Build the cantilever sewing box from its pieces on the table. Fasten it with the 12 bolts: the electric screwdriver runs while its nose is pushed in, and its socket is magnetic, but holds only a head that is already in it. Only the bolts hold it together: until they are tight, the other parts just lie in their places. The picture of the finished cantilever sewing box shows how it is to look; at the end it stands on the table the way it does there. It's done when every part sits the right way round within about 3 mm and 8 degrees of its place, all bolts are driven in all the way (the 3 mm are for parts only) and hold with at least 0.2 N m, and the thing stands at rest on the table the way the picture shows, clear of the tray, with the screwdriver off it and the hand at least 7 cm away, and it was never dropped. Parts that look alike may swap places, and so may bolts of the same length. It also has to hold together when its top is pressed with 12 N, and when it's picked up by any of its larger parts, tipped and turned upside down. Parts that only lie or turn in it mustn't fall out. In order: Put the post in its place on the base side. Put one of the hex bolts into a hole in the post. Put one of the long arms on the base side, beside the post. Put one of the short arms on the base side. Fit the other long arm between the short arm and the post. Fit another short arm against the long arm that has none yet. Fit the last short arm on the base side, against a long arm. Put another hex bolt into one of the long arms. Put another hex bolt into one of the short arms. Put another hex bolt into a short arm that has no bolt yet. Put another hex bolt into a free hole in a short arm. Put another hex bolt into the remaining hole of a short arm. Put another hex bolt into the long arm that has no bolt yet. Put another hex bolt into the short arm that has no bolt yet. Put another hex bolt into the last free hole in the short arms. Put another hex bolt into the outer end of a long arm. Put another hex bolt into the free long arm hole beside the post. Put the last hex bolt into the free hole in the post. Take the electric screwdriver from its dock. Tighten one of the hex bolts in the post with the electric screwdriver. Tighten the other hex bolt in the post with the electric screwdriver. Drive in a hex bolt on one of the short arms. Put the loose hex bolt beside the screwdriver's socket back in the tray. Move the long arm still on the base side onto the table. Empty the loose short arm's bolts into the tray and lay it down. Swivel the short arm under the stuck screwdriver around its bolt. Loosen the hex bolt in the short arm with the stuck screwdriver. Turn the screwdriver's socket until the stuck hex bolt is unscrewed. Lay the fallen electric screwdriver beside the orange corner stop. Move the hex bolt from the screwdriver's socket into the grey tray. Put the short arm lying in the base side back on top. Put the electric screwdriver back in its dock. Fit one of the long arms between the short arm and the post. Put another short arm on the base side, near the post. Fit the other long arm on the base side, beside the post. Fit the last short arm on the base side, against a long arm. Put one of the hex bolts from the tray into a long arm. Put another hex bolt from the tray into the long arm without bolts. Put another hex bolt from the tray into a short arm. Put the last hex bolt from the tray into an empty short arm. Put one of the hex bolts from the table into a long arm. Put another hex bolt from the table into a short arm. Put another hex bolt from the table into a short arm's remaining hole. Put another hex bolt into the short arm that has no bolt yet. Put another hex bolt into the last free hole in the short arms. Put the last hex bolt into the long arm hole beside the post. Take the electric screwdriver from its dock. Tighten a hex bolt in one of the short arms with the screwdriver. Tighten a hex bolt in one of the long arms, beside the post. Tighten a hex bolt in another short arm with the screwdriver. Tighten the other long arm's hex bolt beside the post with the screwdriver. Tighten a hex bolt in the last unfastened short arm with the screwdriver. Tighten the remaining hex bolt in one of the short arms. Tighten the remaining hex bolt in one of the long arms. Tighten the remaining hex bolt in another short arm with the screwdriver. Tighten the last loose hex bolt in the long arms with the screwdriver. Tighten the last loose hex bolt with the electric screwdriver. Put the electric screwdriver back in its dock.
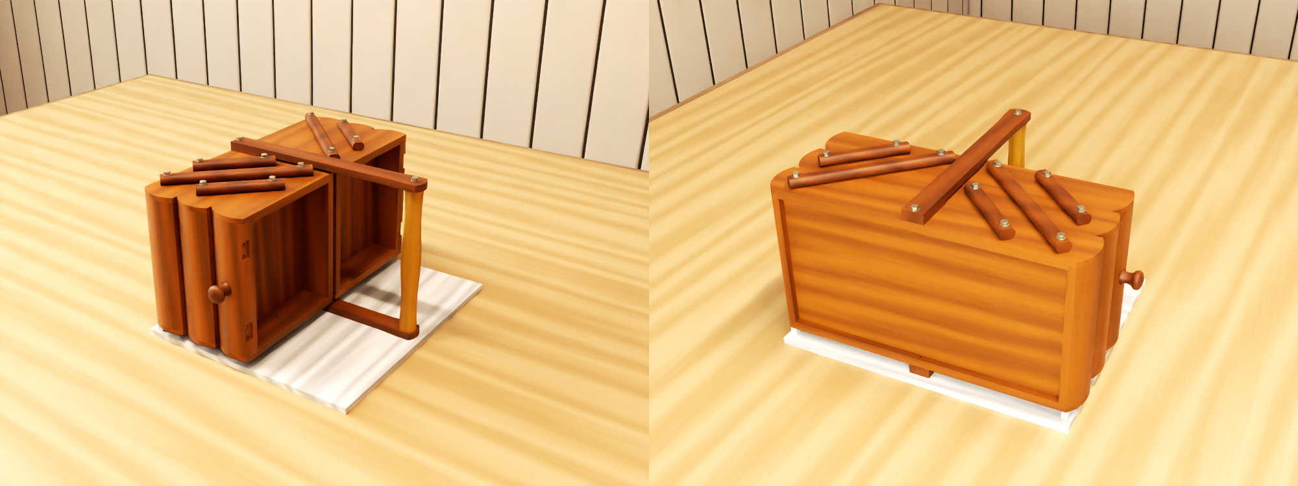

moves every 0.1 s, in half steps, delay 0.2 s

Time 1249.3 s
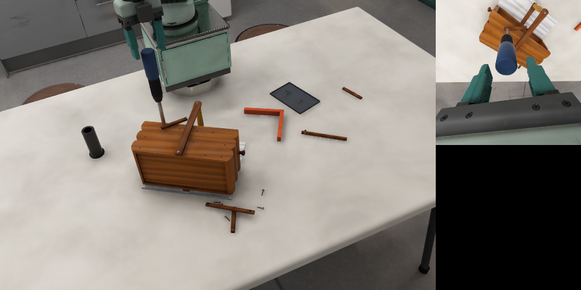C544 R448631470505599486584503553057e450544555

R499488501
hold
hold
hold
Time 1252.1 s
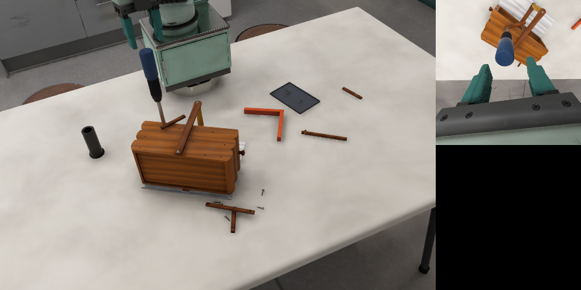C544 R448627470505599486584503554057e450544556

hold
hold
hold
hold
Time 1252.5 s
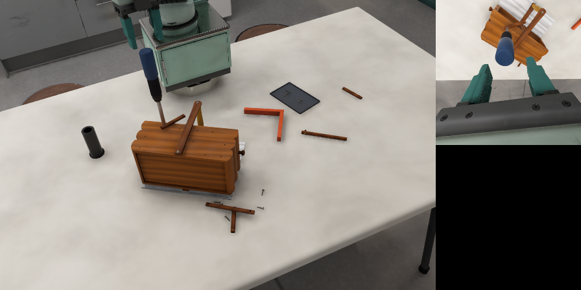C544 R448627470505599486584503554057e450544556

R499500501501502499493
R492500500504510493500
R482498498507518488500
R472498499511528482500
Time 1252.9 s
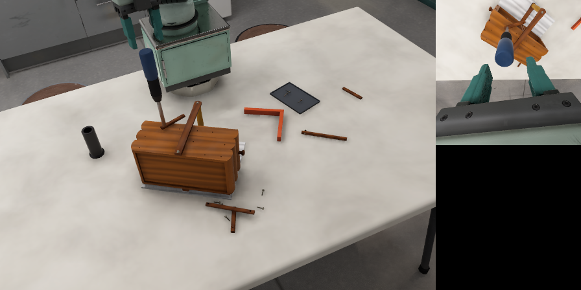C544 R447627471506599487585502552053e449544555

R465498500512534478500
R463498499514538474500
R462496497514538474500
R462496497515538475500
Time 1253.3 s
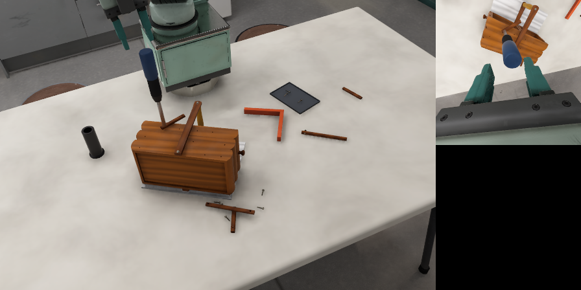C544 R441626470518598493594485532050e447545550

R465498497514538474500
R468510497511534471500
R472524499510526466500
R480542499504516461500
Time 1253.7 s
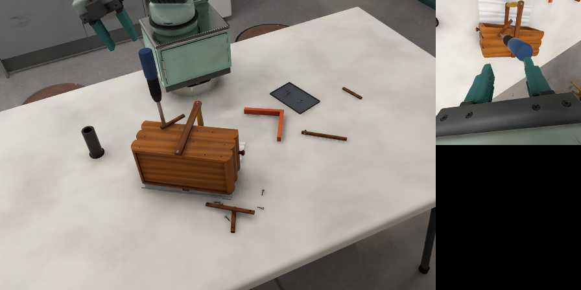C544 R433626469536593495593464502050e443548543

R490556498500508456500
R496564498496504455500
R499566499494502456500
R499564501493500457500
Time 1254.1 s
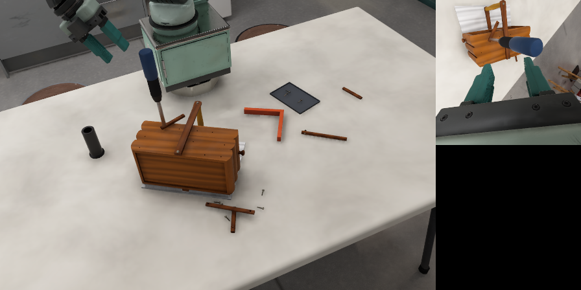C544 R429636469562578493577438490050e433554531

R499564501493500457500
R499564501493500460500
R500566500496500463500
R504564499495500469500
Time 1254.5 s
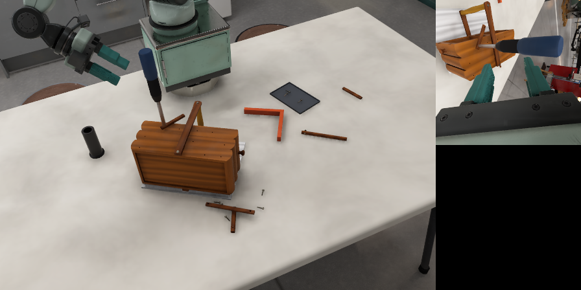C544 R429650469584553489553415494050e419566518

R507566499497500473500
R511564498497500476500
R511560498496500479500e469568464
R513554499499500484500
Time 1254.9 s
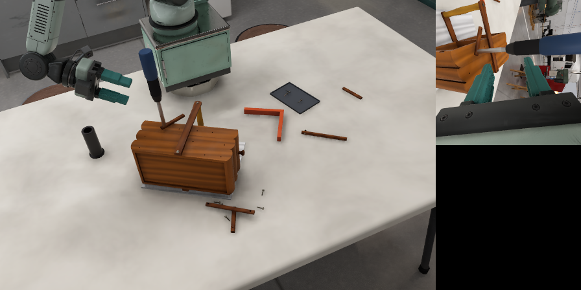C544 R430665469594532488532405496050e407581509

R517544498499502490500
R521534496
R524530497
R521524496500500500500
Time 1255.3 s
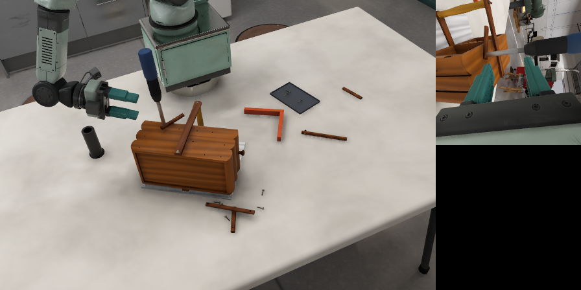C544 R433676469597521487521402498050e404592503

R516516499
R508508500
hold
hold
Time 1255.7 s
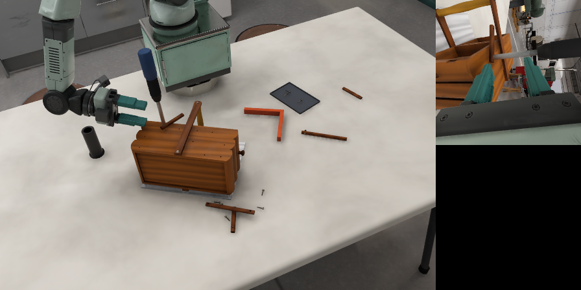C544 R437680468597521487521402498050e404594502

hold
hold
hold
hold
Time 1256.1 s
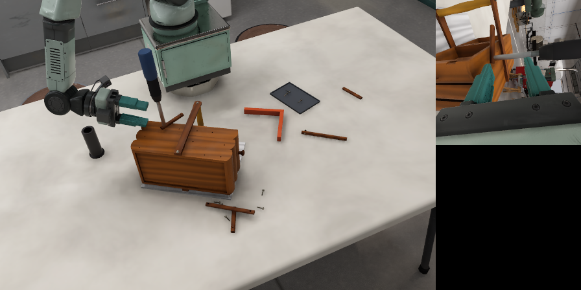C544 R438680468597521487521402498050e404594501

hold
hold
hold
hold
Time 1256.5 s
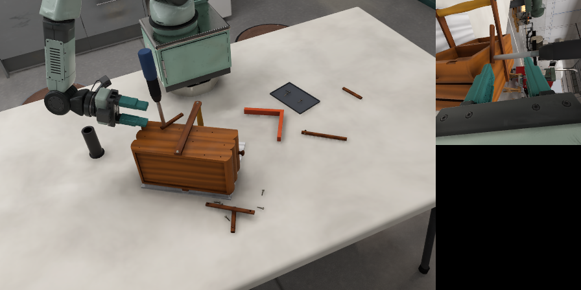C544 R438680468597521487521402498050e404594502

hold
hold
hold
hold
